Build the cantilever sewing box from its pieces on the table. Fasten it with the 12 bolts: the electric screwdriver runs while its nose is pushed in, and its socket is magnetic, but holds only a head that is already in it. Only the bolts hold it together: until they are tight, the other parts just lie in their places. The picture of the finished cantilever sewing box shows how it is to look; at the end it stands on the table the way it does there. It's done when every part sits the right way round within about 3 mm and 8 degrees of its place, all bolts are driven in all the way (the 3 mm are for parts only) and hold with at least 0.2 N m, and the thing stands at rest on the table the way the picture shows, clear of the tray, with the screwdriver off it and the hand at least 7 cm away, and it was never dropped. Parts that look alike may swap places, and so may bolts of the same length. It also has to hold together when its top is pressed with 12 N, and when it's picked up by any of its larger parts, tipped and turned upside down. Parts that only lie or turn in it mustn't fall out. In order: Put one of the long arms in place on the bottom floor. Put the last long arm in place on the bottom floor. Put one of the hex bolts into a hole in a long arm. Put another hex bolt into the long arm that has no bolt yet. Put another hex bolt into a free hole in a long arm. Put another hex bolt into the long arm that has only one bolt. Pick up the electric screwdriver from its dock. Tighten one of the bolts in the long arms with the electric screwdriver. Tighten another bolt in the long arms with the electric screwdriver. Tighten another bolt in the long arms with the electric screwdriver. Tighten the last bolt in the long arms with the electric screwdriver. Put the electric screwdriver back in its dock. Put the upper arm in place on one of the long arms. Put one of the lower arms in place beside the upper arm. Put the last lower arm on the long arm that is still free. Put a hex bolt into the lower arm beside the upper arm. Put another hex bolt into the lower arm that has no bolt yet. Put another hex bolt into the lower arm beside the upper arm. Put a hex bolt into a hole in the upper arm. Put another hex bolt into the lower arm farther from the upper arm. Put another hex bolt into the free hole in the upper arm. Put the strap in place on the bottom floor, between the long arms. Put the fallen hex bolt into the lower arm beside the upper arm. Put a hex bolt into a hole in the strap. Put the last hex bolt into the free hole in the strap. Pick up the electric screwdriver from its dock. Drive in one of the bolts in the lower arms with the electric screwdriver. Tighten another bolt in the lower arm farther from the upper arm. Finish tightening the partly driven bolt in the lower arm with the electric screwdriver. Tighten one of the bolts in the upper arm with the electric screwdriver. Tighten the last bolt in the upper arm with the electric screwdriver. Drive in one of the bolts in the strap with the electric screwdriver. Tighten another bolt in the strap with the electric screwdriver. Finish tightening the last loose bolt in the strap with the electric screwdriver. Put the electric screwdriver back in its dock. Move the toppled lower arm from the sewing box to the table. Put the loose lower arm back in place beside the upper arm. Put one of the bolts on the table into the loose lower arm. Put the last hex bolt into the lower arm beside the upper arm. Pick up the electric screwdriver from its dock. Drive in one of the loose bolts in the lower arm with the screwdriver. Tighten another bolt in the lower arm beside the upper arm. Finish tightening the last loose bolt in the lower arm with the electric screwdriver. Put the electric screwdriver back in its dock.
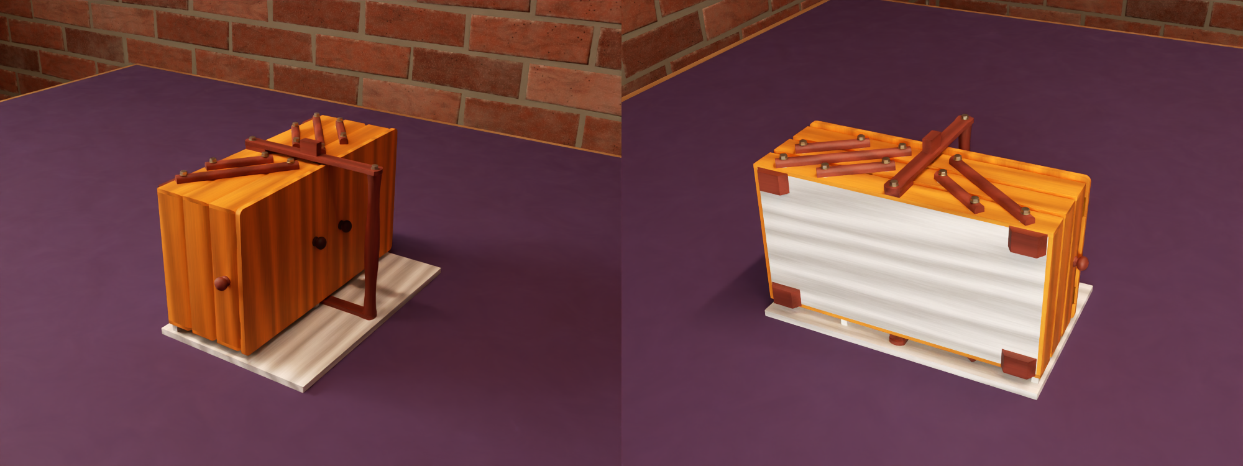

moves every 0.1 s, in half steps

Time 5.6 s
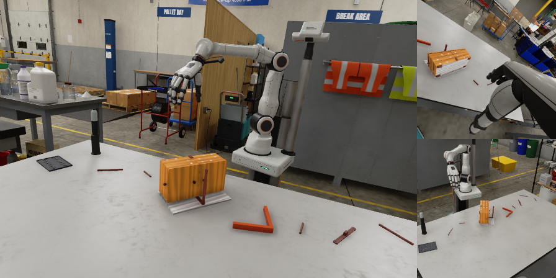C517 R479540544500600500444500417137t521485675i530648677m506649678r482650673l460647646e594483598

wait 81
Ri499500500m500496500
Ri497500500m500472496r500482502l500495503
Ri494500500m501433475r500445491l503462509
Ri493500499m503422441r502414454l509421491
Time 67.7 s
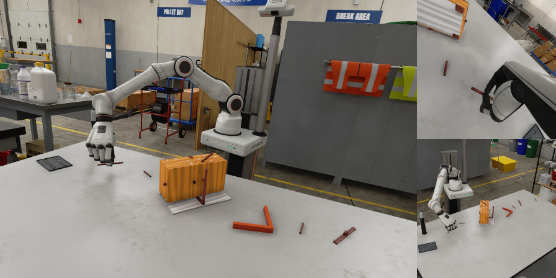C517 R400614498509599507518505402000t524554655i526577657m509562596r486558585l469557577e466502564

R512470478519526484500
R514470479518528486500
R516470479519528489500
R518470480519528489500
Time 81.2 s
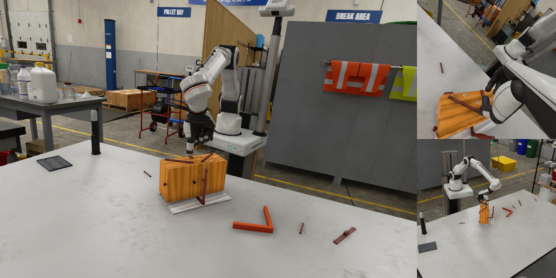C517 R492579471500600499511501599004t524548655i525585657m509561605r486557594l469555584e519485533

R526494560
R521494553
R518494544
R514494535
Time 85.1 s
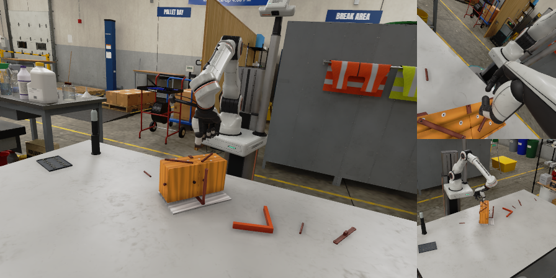C517 R498578484501600500511500599004t524548655i525585657m509562605r486557594l469555584e523475543

R499476504t501504498i501496498m500500495r500500496l501501496
R498476506r500500496
R499482504i500498499m500500495r500500496l501501496
Rt500501500i500498500m500500495r500500496l501501497
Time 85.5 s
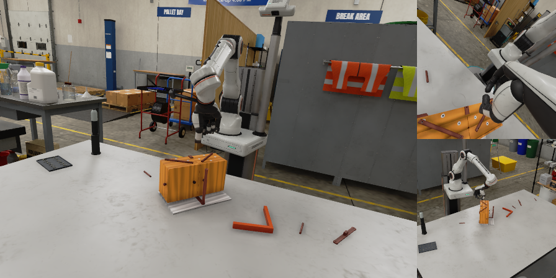C517 R497573484501600499511501599000t525552653i526581655m509562600r486557589l470556580e523474544

Rt500501500r500501496l501501497
Rt500501500m500500496r500501496l500501497
Rt500502500i500499500m500500496r500501496l500501497
Rt500502500i500498500m500501496l500501497
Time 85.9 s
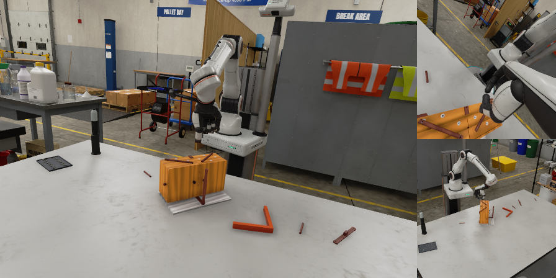C517 R497573484501600500511500599000t525553653i526580655m509562594r486558584l470558576e523474544

Rt500502500r500501497 B500499500
Rt500499501i500502501m499500511r500499509l501497508 B502493500
Rl501497509 B505485500
Rm500500510 B507477500
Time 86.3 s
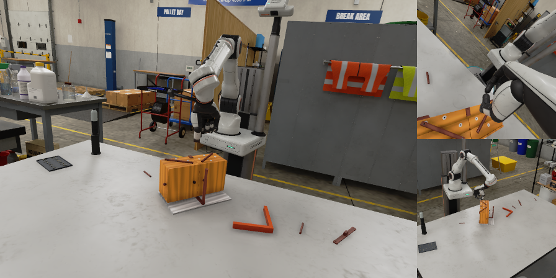C517 R495573485500600500511500599000t525554654i526581656m509561601r486557590l470555581e520474545

Rr500500503 B509470500
Rm500500502r500500502l500500502 B512463501
B514457501
Rl500500501 B515451500
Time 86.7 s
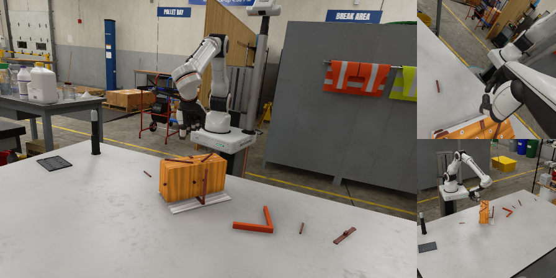C517 R479573490500600500511500599000t525553654i526581656m509561605r486557594l470555585e504474550

B517445500
B518441500
B519438500
B520436501
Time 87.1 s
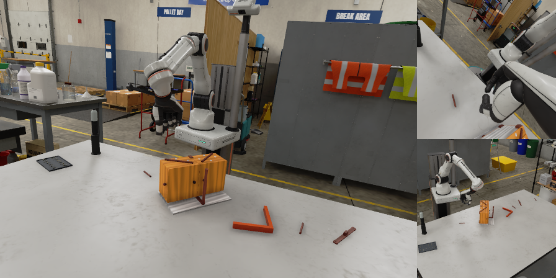C517 R453573498501600500511500599000t525553654i526581656m509561605r486557594l470555585e479474558

B521434501
B521434500
B521433500
B520435501
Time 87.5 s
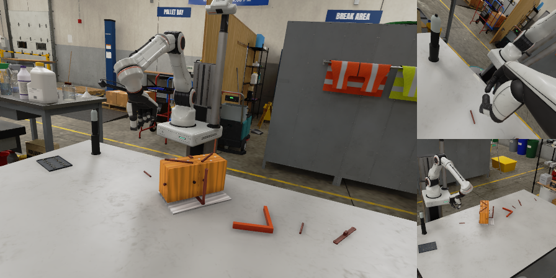C517 R424573507501600500511500599000t525553654i526581656m509561605r486557594l470555585e450474567

B519438501
B518441500
B517445500
B515451500
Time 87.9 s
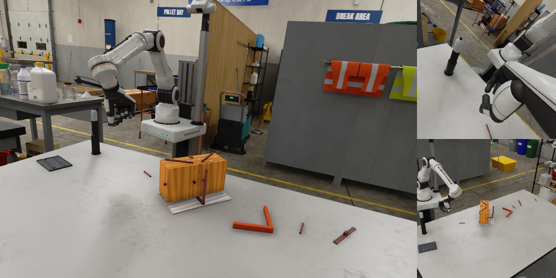C517 R398573515501600500511500599000t525553654i526581656m509561605r486557594l470555585e424474575

B513456500
B511463500
B510470501
B508478501
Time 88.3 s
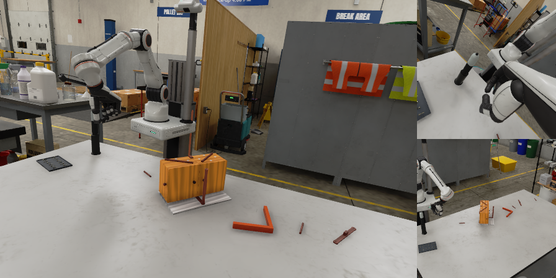C517 R381573520501600500511500599000t525553654i526581656m509561605r486557594l470555585e407474580

B505486500
B502494500
hold
hold
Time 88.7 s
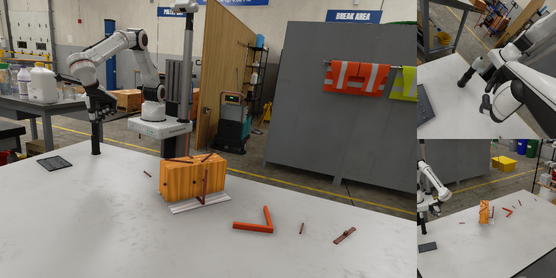C517 R378573521501600500511500599000t525553654i526581656m509561605r486557594l470555585e403474581

hold
hold
hold
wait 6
R499502502
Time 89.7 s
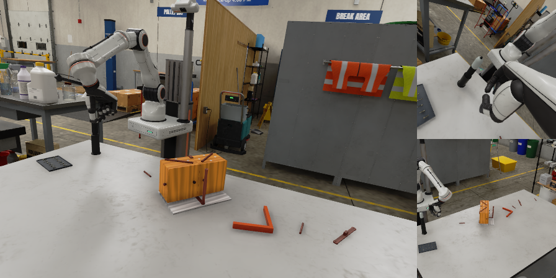C517 R378573521501600500510500599000t525553654i526581656m509561605r486557594l470555585e403474581

R499510502e500512500
R499514504
R501508504
hold
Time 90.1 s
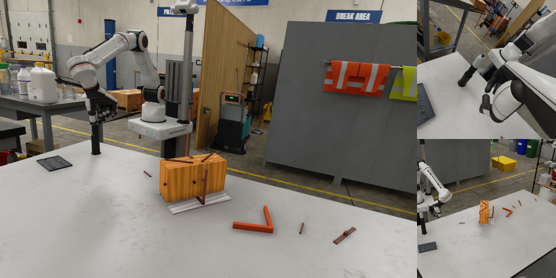C517 R378576521501600500510500599000t525553654i526581656m509561605r486557594l470555585e403476581

hold
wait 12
R494500500497496497500
R481502495488490489500
R471508491482484483500
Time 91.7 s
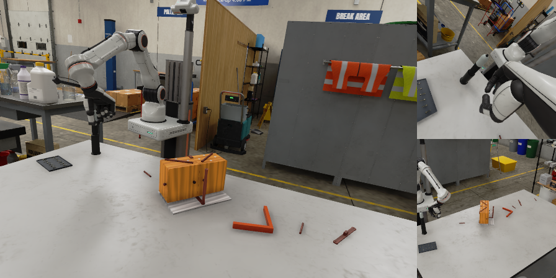C517 R376576519506600494505505600000t525553654i526581656m509561605r486557594l470555585e402475582

R470514488478482482500
R475520485474480481500
R477520484473480483500
R478518482471480484500
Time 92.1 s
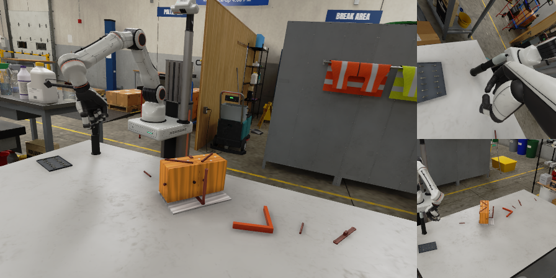C517 R371581514522595479492524597000t525553654i526581656m509561605r486557594l470555585e399473585

R480518480471480486500
R483518479470482488500
R484516475468482490500
R486514474467482491500
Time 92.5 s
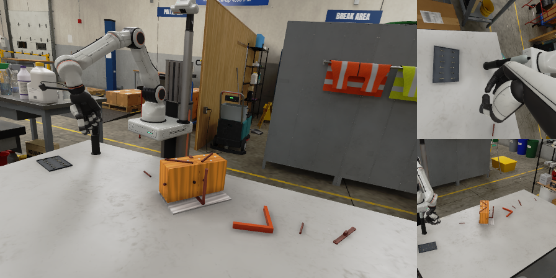C517 R368585508535586462482546587000t525553654i526581656m509561605r486557594l470555585e396472589

R486514474467482493500
R489514472466484495500
R489510470466486497500
R491508471463486499500
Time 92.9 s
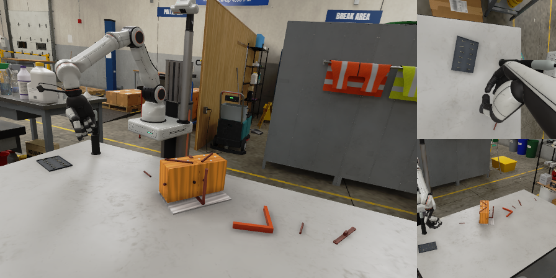C517 R366588501543575449475564573000t525553654i526581656m509561605r486557594l470555585e395471592

R491508471465488501500
R492508469464488505500
R492508469463490507500
R491506473464492511500
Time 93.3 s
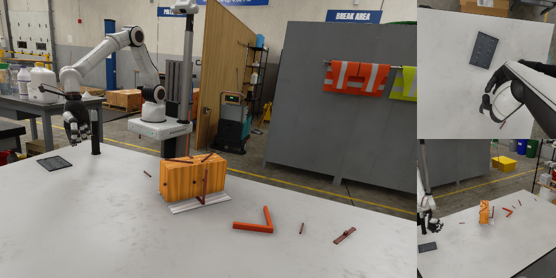C517 R364590491547558434466581548000t525553654i526581656m509561605r486557594l470555585e394469595

R491506473465492514500
R490508475468494519500
R490512477470496521500
R490514481473498526500
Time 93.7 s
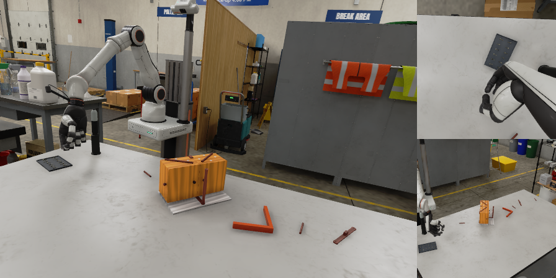C517 R361592484544548424452584525000t525553654i526581656m509561605r486557594l470555585e394469596

R491518485478502529500
R493516494485504525500
hold
hold
